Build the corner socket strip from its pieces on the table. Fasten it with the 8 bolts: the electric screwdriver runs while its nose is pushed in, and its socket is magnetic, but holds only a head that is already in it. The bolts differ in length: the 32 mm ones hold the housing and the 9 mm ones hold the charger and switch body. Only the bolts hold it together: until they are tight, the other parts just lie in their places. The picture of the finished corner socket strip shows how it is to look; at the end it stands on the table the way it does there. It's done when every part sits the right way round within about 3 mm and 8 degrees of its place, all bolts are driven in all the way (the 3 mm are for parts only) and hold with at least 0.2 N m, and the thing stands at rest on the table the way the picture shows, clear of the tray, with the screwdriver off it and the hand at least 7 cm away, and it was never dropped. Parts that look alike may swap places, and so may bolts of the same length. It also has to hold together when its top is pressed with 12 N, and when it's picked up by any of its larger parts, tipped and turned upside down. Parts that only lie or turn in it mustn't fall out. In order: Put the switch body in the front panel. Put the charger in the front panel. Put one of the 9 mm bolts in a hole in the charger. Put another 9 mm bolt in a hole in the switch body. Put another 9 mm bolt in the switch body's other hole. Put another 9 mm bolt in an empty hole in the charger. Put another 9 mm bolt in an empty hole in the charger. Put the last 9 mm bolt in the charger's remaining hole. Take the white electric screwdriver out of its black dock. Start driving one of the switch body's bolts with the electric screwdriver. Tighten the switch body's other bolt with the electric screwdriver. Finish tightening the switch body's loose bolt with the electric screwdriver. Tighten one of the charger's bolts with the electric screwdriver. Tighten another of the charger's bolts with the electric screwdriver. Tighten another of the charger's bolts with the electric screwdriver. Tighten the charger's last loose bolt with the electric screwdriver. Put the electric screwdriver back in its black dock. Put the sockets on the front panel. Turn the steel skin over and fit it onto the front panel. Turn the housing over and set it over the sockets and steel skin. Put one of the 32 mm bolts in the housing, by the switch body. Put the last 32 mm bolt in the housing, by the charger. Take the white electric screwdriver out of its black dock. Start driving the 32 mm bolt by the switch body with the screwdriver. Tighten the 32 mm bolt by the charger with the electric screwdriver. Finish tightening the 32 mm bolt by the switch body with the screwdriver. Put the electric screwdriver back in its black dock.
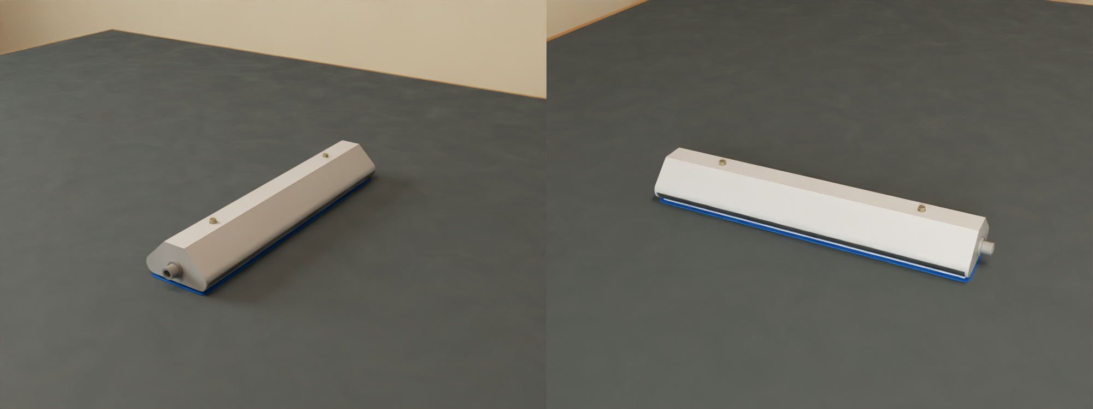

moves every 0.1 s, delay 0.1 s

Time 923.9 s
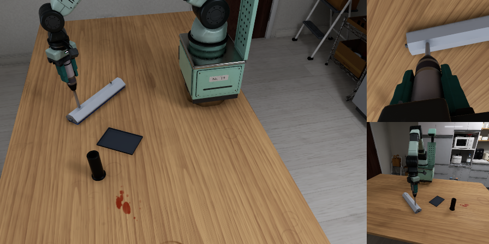C545 R397670480501600500555500584036e459565505

hold
hold
hold
hold
hold
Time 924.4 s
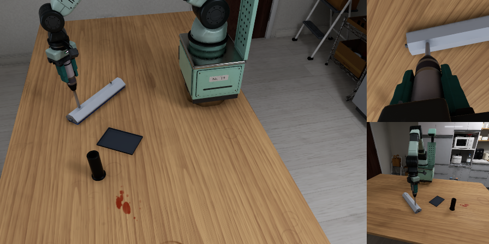C545 R397670480501600500555500584036e459565505

hold
hold
hold
hold
hold
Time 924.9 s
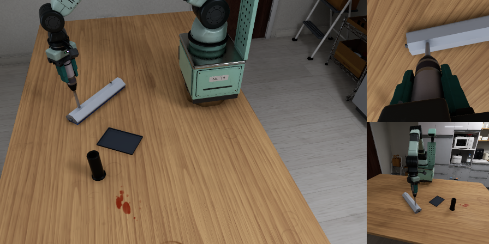C545 R397670480501600500555500584036e459565505

hold
hold
hold
hold
hold
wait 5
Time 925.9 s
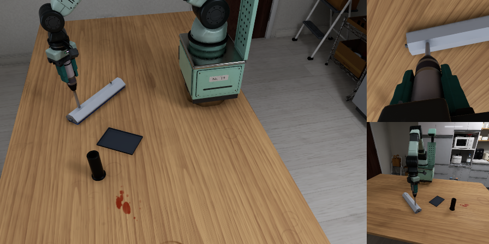C545 R397670480501600500555500584036e459565505

hold
hold
hold
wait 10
R501502501
R501500502499500499500
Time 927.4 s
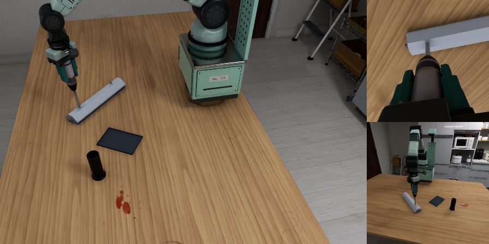C545 R397670480501600500555500584036e459565505

R499499505496500498500
R496500511492500496500
R493501516488500495500e487508535
R492502519486500494500
R492503520486500494500
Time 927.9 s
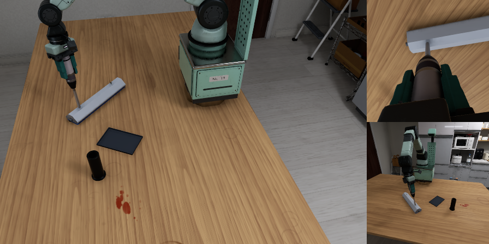C545 R395670485506599486555509583036e456566514

R492504518487500494500
R493505516488500495500
R495505514489500496500
R496504511492500497500
R498500505
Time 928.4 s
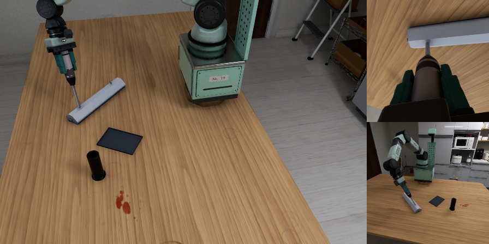C545 R392673494515591462557523579036e450575533

R499496501500500500500
R500493500
R500489500
R501484500
R505481504501500500500
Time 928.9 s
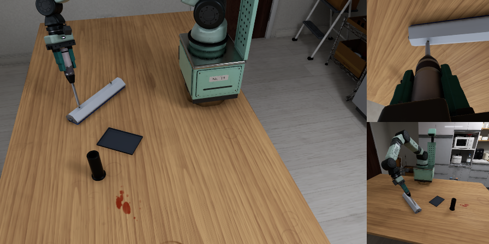C545 R392670495516591461557524579036e450575534

R515482514505500502500
R524485524509500504500
R531489529512500505500
R536493533514500505500
R538495532514500505500
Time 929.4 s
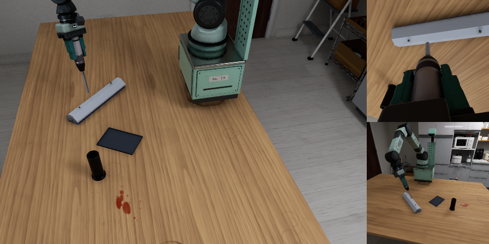C545 R403663505510596475556516582036e460560534

R537496531514500505500
R533497528513500505500
R527499521510500504500
R520500514507500502500
R513500509505500501500
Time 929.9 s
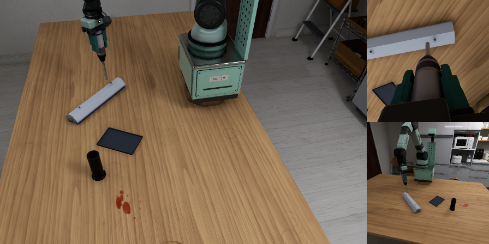C545 R421662519501600497555502583036e476546529

R506499504
hold
hold
R500499500
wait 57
R500500500
R500505500
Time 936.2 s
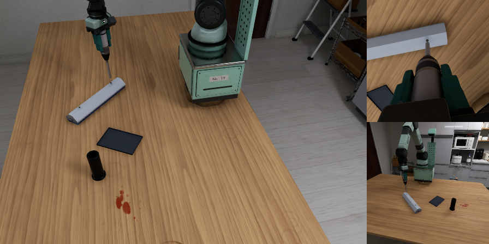C545 R423662521501600500555500583036e479544528

R499513500
R499515500
hold
R500501500
hold
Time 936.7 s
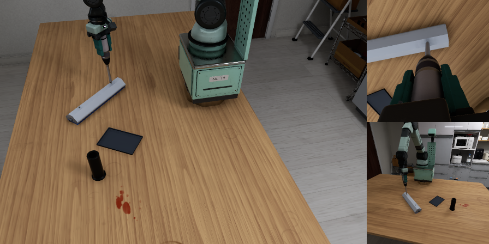C545 R423667521501600500555500583036e475547527

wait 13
R500501500
R500502500
R501501500
R502499499501500501500
hold
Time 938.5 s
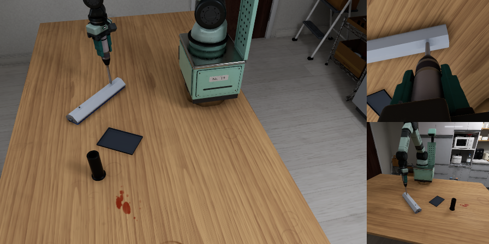C545 R423668521501600500555500583036e475547527

R501499500
R500503501
R500506500
R500507500
R501506500
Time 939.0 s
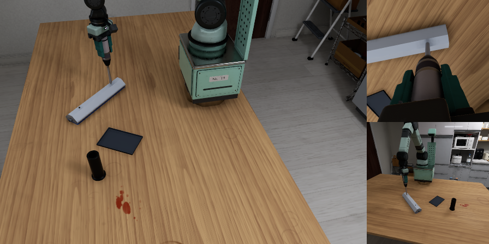C545 R423669521500600500555500584036e475547527

R501505500
hold
hold
hold
hold
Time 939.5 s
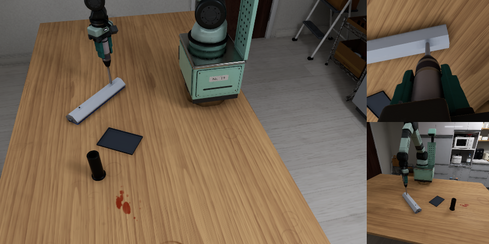C545 R423670520500600500555500584036e474547527

hold
hold
hold
hold
hold
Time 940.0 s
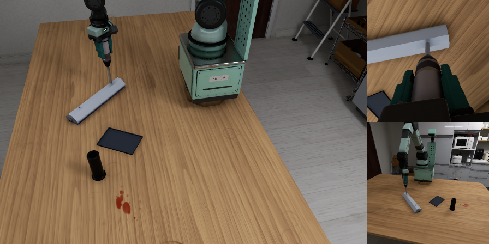C545 R423670520500600500555500584036e474548527

hold
hold
hold
hold
hold
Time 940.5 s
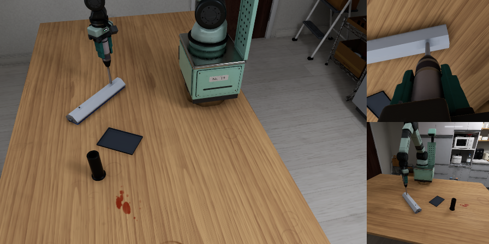C545 R423670520500600500555500584036e474548527

hold
hold
hold
hold
hold
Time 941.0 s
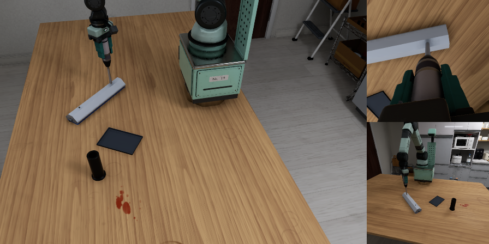C545 R423670520500600500555500584036e474548527

hold
hold
hold
hold
hold
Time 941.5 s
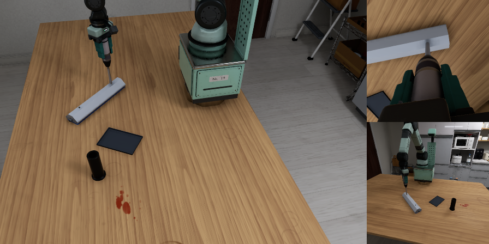C545 R423670520500600500555500584036e474548527

hold
R500503500
hold
R500503501
hold
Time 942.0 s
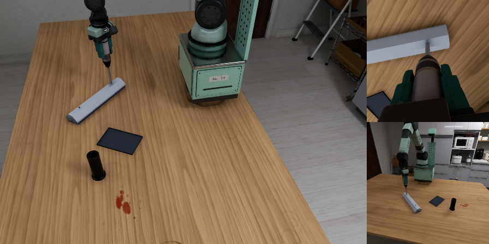C545 R423670520500600501555500584036e474548527

hold
hold
R501503500
R500504500
hold
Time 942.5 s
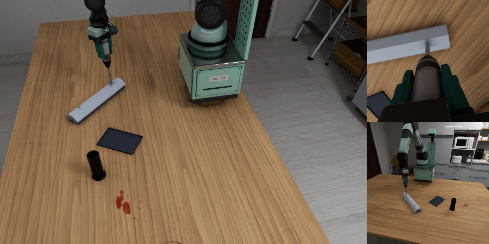C545 R423671520500600500555500584036e474548527

hold
hold
hold
R501503500
hold
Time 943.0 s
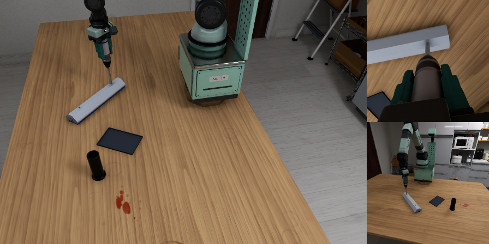C545 R423671520500600500555500584036e473548527

R501503500
hold
hold
hold
hold
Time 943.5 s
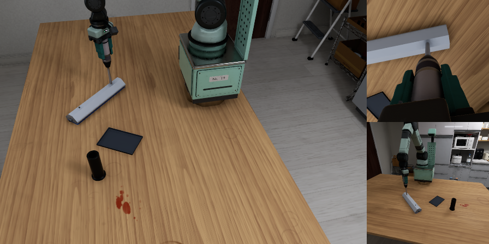C545 R423671520500600500555500584036e473548527

R501503500
hold
hold
hold
hold
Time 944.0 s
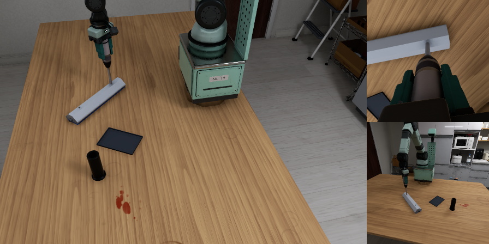C545 R423671520500600501555500584036e474548526

hold
hold
hold
hold
hold
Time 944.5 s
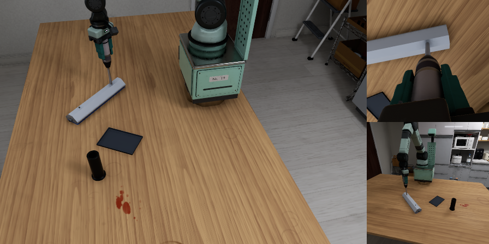C545 R423671520500600501555500584036e473548526

hold
hold
hold
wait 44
R500501499501500500500
R499499496503500499500
